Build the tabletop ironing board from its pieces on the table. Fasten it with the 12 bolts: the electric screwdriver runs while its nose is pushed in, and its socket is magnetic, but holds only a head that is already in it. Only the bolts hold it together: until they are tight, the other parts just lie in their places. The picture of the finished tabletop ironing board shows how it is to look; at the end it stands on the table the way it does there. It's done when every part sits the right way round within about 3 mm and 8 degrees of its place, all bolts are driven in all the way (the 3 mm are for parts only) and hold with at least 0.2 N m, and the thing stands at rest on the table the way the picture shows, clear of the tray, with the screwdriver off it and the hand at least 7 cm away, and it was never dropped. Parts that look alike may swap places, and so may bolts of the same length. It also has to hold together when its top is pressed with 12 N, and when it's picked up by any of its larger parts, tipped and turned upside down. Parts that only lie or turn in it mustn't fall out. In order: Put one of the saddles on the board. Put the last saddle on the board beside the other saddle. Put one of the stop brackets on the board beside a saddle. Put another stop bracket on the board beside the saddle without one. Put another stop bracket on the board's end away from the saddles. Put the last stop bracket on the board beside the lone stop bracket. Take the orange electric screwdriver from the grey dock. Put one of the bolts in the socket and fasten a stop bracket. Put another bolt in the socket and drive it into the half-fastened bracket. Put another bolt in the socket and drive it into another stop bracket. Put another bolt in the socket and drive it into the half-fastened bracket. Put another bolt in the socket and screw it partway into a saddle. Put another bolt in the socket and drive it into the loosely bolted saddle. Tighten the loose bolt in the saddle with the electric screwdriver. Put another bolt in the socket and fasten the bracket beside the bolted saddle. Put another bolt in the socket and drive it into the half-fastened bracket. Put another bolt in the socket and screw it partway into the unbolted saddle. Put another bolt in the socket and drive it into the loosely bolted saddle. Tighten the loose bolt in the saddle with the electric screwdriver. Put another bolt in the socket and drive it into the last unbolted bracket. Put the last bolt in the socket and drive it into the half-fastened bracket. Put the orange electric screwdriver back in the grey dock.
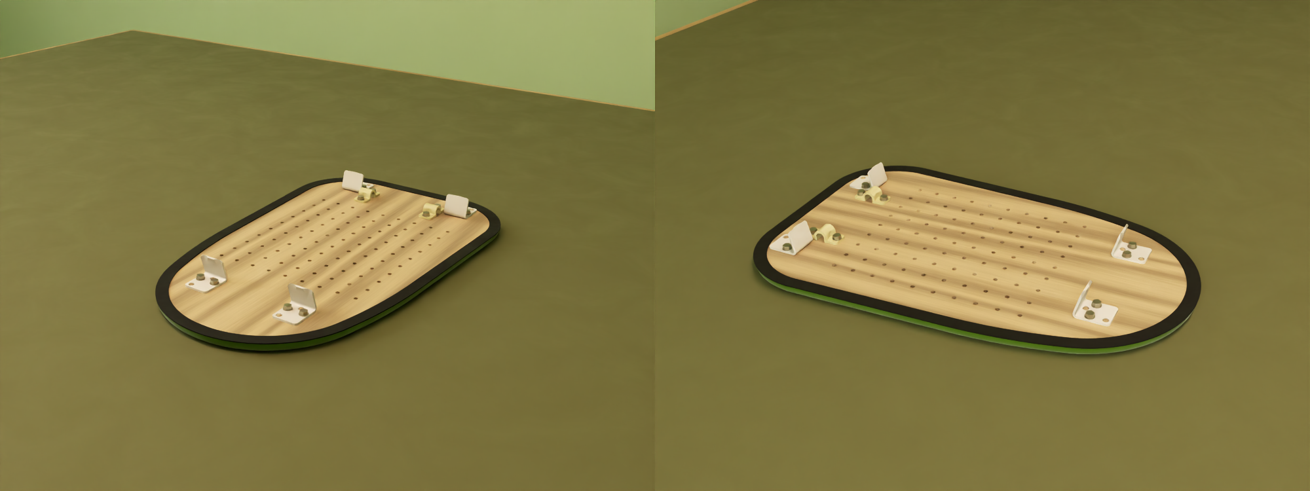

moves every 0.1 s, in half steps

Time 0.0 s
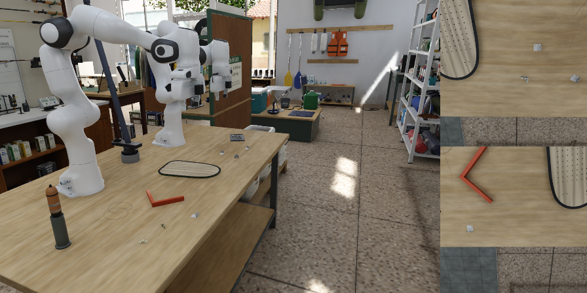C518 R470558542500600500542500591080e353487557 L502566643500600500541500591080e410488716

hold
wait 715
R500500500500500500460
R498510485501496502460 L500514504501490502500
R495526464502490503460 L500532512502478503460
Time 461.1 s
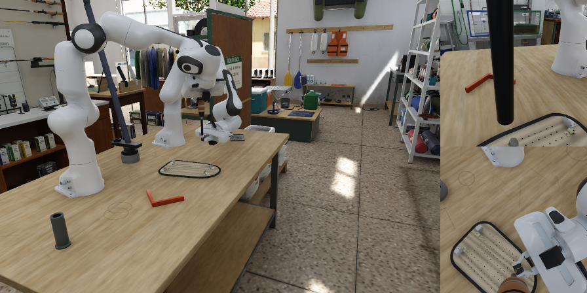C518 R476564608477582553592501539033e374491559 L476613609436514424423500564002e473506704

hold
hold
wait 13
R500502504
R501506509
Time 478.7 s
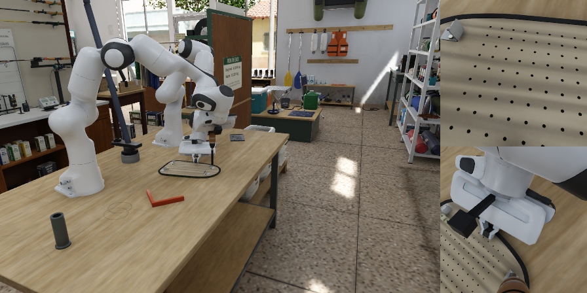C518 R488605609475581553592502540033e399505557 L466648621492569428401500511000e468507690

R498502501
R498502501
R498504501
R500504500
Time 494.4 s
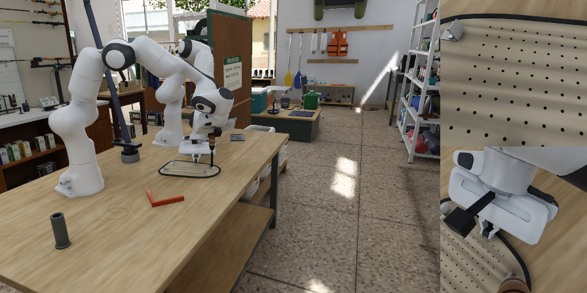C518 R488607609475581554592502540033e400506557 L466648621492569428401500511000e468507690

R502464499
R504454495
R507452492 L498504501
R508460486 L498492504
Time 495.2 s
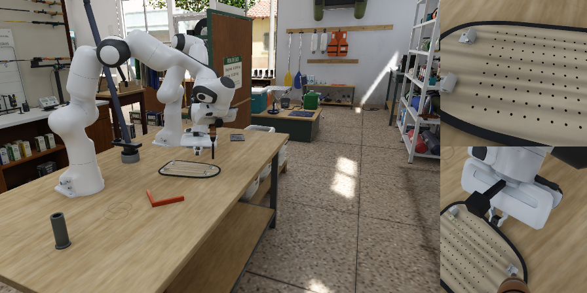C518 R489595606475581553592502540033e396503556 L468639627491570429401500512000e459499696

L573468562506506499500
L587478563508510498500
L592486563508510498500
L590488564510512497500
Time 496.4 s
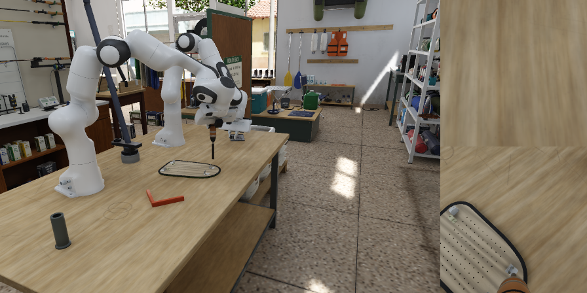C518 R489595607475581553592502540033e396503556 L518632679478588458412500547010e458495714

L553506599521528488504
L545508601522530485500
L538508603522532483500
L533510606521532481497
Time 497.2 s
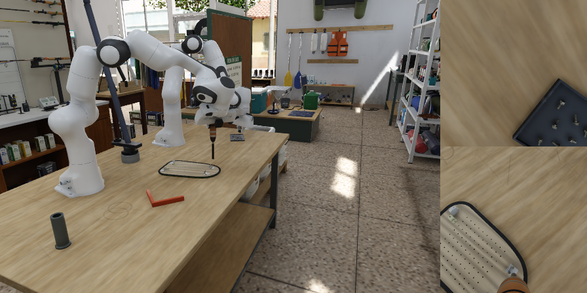C518 R489595607475581553592502540033e396503556 L533636723492600495444500583011e462497722

L513530571512524481500
L508538546508516486500
L504544523505508493500
L501542506
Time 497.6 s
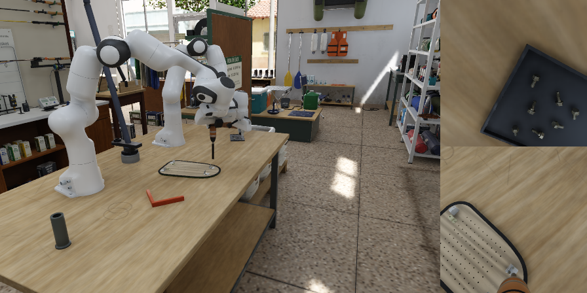C518 R489595607475581553592502540033e396503556 L534644732500600500453500589011e468501726

L501530497
L499514498
hold
L500500500
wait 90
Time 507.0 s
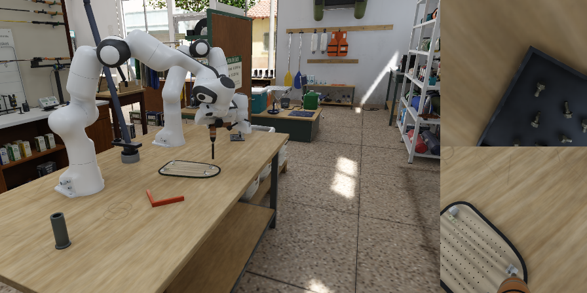C518 R489595607475581553592502540033e396503556 L534647732500600500453500588011e471503726

L500500500500498500500
L500502500500484500500
L500506500500470500500
L500508500500464500500
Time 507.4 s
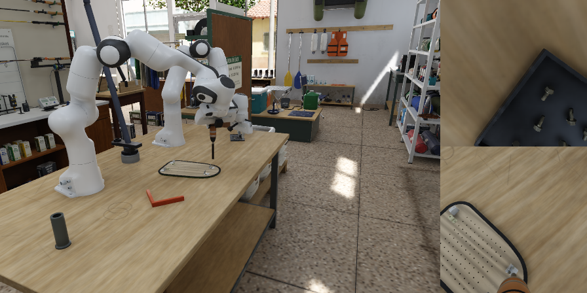C518 R489595607475581553592502540033e396503556 L534648732500600500441500580011e472503725

L500508500500464500500
L500506500500472500500
L499506498500482500500
L500506500
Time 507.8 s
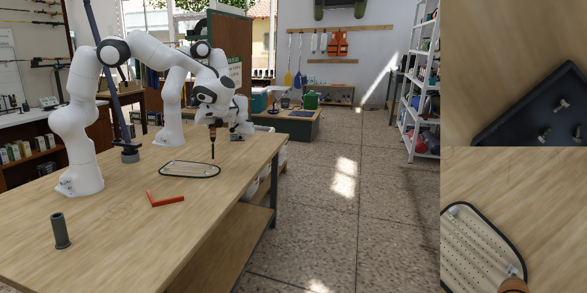C518 R489595607475581553592502540033e396503556 L534649732500600500427500568011e473504723

L500508500
L500506500
L500504500
L500504500
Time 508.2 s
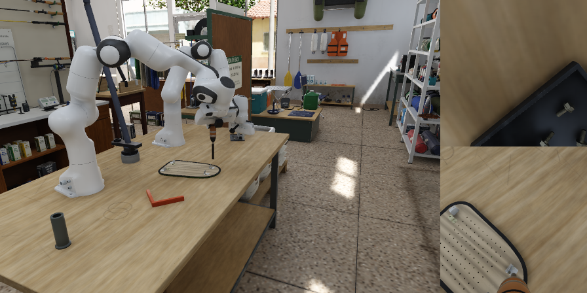C518 R489595607475581553592502540033e396503556 L534650732500600500427500568011e474505723

hold
hold
L500500500
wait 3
L500500500500500500497
L500500500500500500509
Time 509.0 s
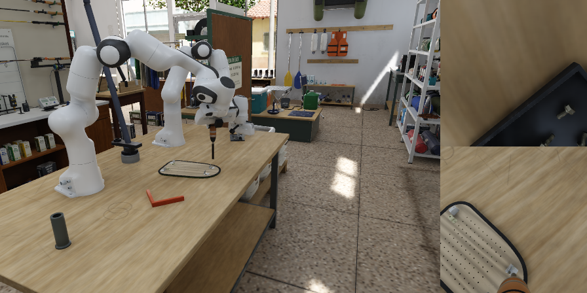C518 R489595607475581553592502540033e396503556 L534651732500600500427500568007e475505724

hold
L500500500500500500497
L500500500500500500497
hold
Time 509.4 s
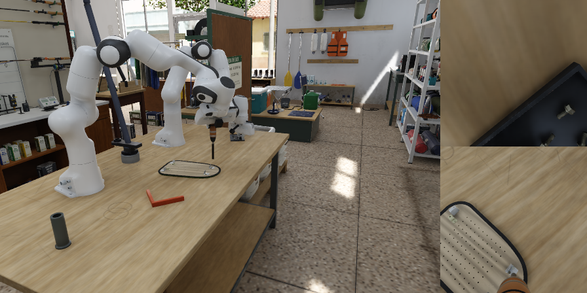C518 R489595607475581553592502540033e396503556 L534651732500600500427500568006e475505724

hold
hold
hold
L500500500500500500496
L500500500500500500497
hold
L500500500500500500509
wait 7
L499496503500498500500
L498488508500496500500
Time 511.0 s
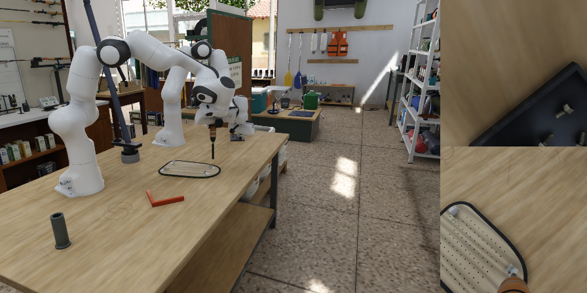C518 R489595607475581553592502540033e396503556 L534650733500600500426500568006e475505724

L496486516500492500500
L493492525500486500500
L493498532500484500500
L494500534500484500500
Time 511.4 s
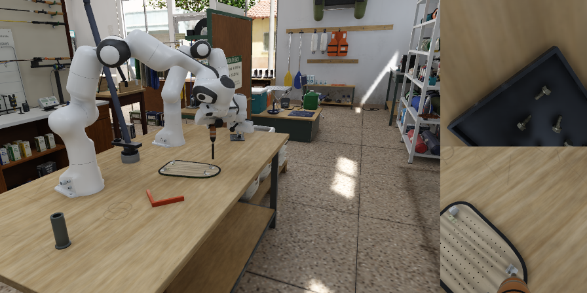C518 R489595607475581553592502540033e396503556 L532649738500600500420500560006e473504725

L493500536500484500500
L492500535500482500500
L493500532500484500500
L494502529500486500500
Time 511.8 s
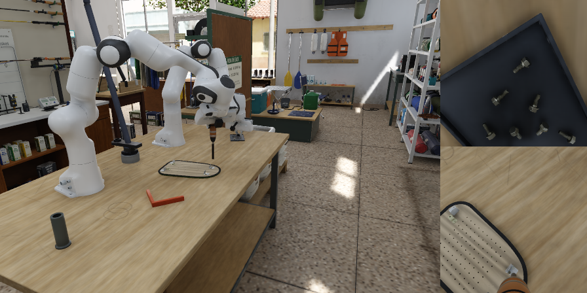C518 R489595607475581553592502540033e396503556 L531649745500600500413500550006e472504727

L496506521502490499500
L499510510
L500508500
L499506498
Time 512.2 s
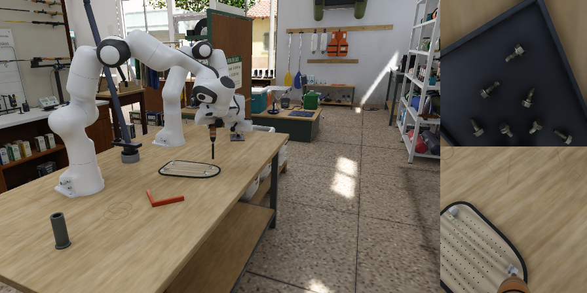C518 R489595607475581553592502540033e396503556 L531650747501600501412500547006e474505728

hold
L500502500
L500500500498500501514
L500500500498500501505
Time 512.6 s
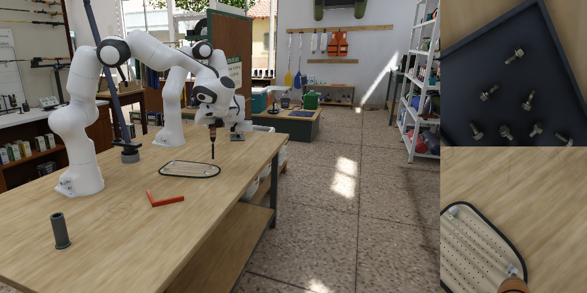C518 R489595607475581553592502540033e396503556 L530651747500600500412500547012e474505728

hold
hold
L500496500
L500488500
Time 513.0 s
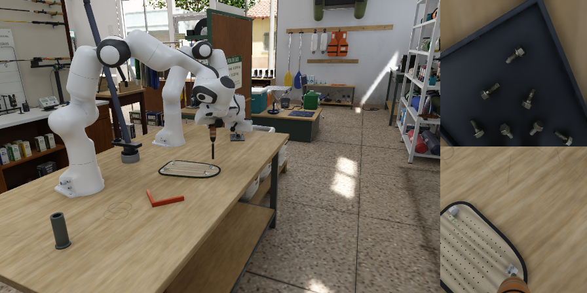C518 R489595607475581553592502540033e396503556 L531650747500600500412500547011e474505728

L503484505
L507486512
L510490517
L511492519
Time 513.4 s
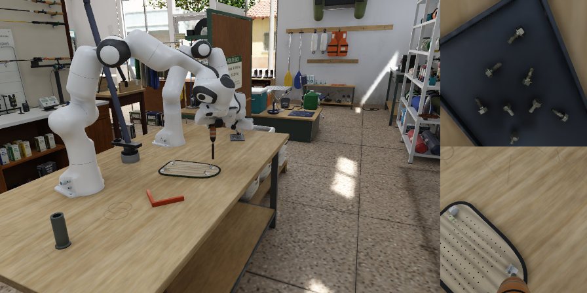C518 R489595607475581553592502540033e396503556 L532647750500600500412500547011e472504729

L506496515
hold
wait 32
L500500500500500500497
L502502499500510500509
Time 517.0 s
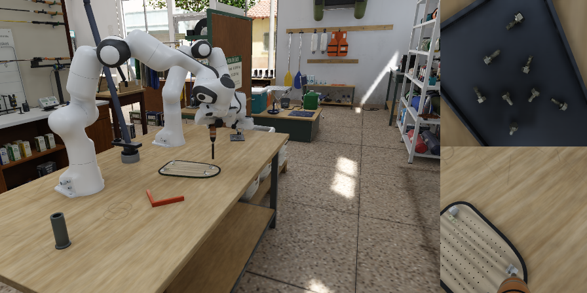C518 R489595607475581553592502540033e396503556 L533647751500600500412500547011e472504729

L503506498500524500500
L502510499500530500500
L502510499500526500497
L502508499500518500500
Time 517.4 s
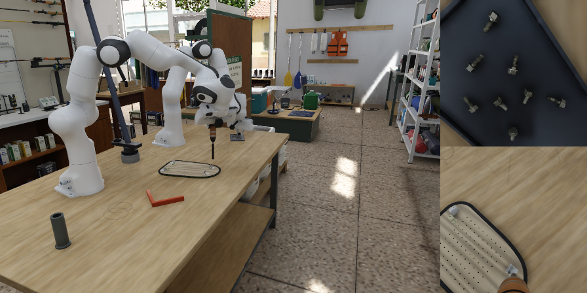C518 R489595607475581553592502540033e396503556 L533649751500600500422500563008e473505731

L499508498
L497508499500500500504
L500506500
L500504500
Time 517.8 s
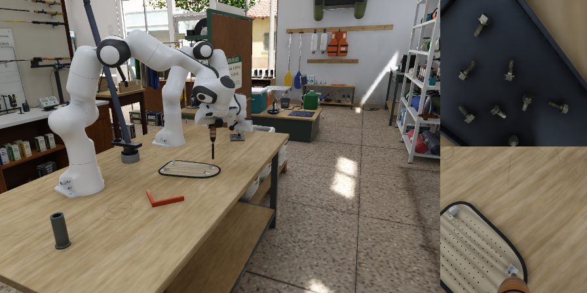C518 R489595607475581553592502540033e396503556 L533650750500600500424500565008e474506731

L500504500
L500504500
hold
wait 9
L498498501
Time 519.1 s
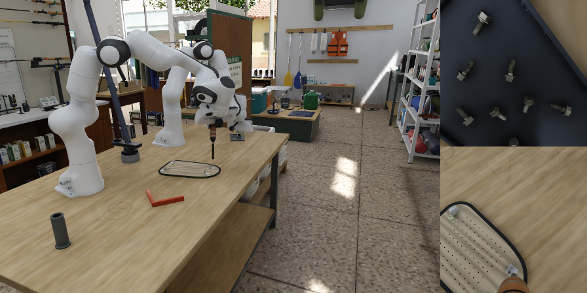C518 R489595607475581553592502540033e396503556 L533651750500600500424500565008e475506731

hold
hold
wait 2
L500500500500500500497
hold
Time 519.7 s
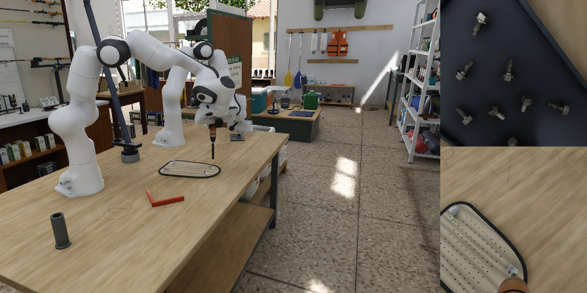C518 R489595607475581553592502540033e396503556 L533651751500600500424500565007e474506731

hold
hold
hold
hold
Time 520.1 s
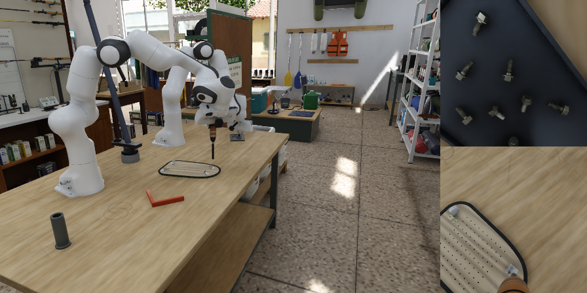C518 R489595607475581553592502540033e396503556 L533651751500600500424500565002e474506731

L502502499
hold
L500504500
hold
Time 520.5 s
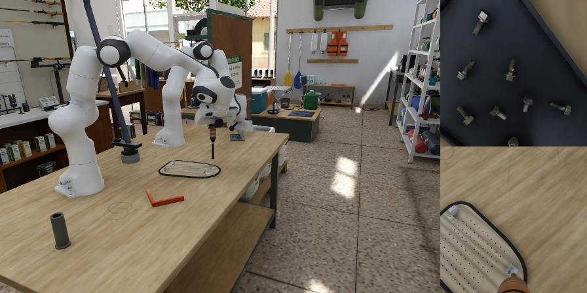C518 R489595607475581553592502540033e396503556 L533651751500600500424500565002e475506731

L500506500
L500506500500500500496
hold
hold
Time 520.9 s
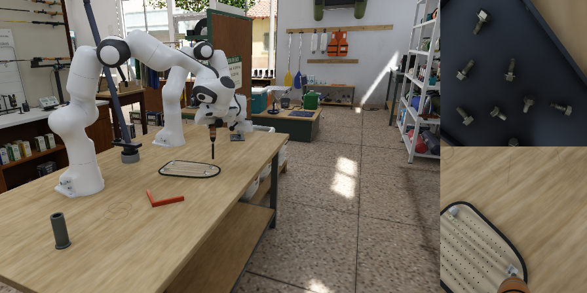C518 R489595607475581553592502540033e396503556 L533651751500600500424500565002e475506731

L500504500500500500509
hold
hold
hold
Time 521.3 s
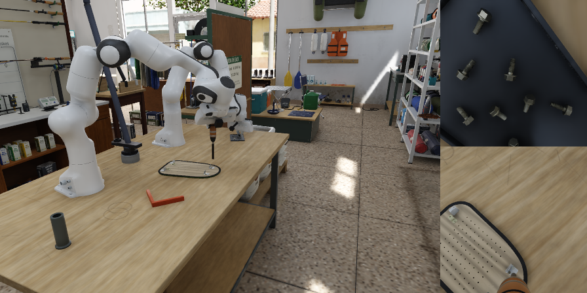C518 R489595607475581553592502540033e396503556 L533651751500600500424500565002e475506731

hold
hold
hold
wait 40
R500496500 L498502501
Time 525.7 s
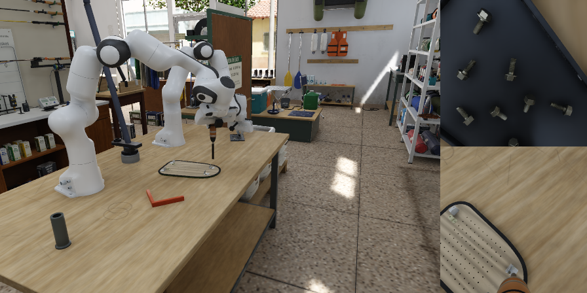C518 R489595607475581553592502540033e396503556 L533651751500600500424500565002e475506731

R500480500 L497484499
R497458499500502500500 L497460495
R487432501500510500500 L493438476495500503500
R473418502499518498500 L481434451488500511500
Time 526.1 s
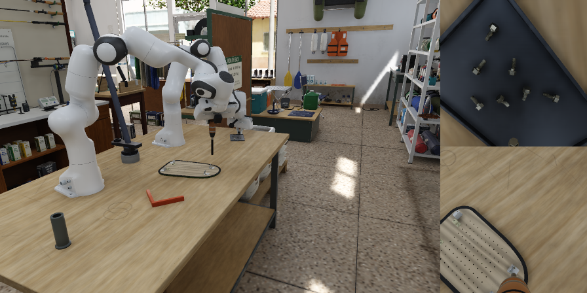C518 R488588607476581554593502537033e392500556 L532644748500600499424500565002e469502730

R464412505498526497500 L471444426484500516500
R459416505499528498500 L466458409479500519500
R462428506500524500500 L463466399475500521500
R467440503499520498500 L462468397475500521500
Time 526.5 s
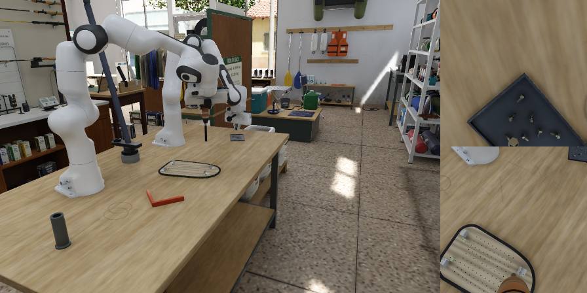C518 R481572608487581557598501520033e374491559 L527635733489599487424500565002e458495725

R476456502499516498500 L462468397476500523500
R483468503500510500500 L462470397475500524500
R492486502501504502500 L463472396474500522500
L464474394474500522500
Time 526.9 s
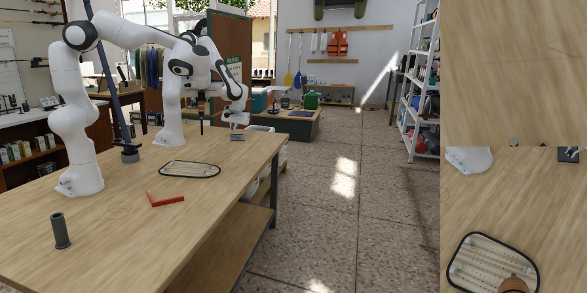C518 R476563608494582558600501510033e365489560 L517628709473591468424500565002e453492721

R499500498500500500500 L462474395474500522500
L461476396474500522500
R500498500 L461476396474500522500
L462476395474500522500
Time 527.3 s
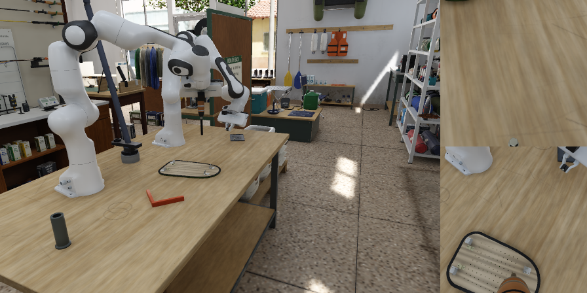C518 R476564608494582558600501509033e365489560 L509622687460579453424499565002e452492717

L462478395474498522500
L462480397475498521500
L462480397474500522500
L463482396473500520500e527512494
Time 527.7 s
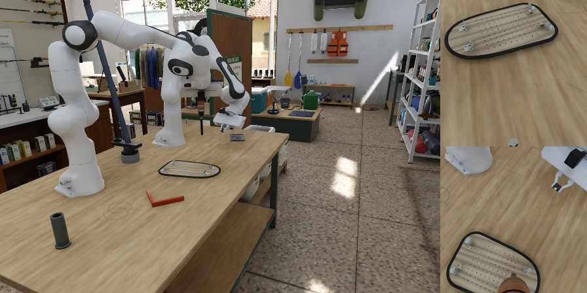C518 R476564608494582558600501510033e365489560 L501618665449562440424499564002e454493714

L463484396474498522500
L462486397474498522500
L462488397474498522500
L461490396474498522500
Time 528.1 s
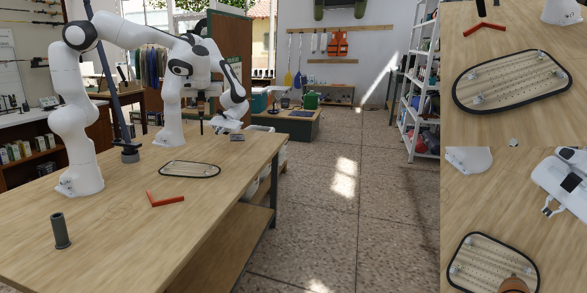C518 R476564608494582558600501510033e365489560 L493615643441542431423499564002e461496712

L463492399474498519500
L463494404476498518500
L465494412479498516500
L466494421483500514500
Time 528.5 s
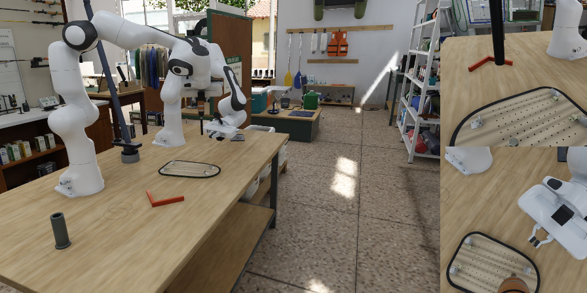C518 R476564608494582558600501510033e365489560 L485614623437521425423500564002e470503708

L465496432489498509500
L465500444494498506500
L471500457
L477500472
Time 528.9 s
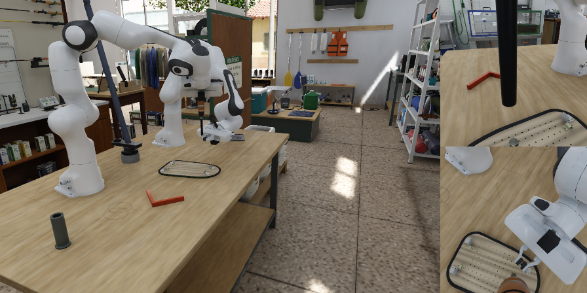C518 R476564608494582558600501510033e365489560 L478613611437514424423499564002e473506704

L488500486
hold
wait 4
L499500498
hold
